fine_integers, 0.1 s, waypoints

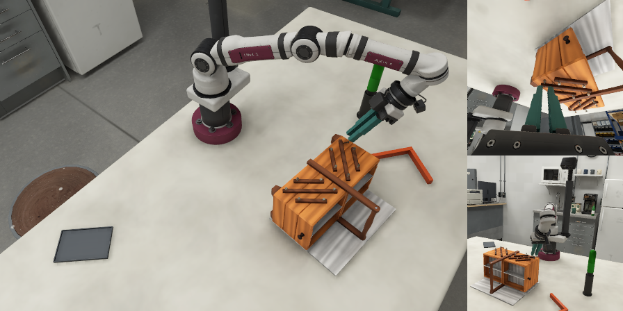R 441 69 189, -41 -38 -83, 67 -74 1, 10. Camera 645 -603 921, -44 45 -78, 77 64 -6
44075,6918,18851,26259,10054,-8038,1003

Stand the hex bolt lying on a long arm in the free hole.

44150,6913,18809,26287,10100,-8011,1004
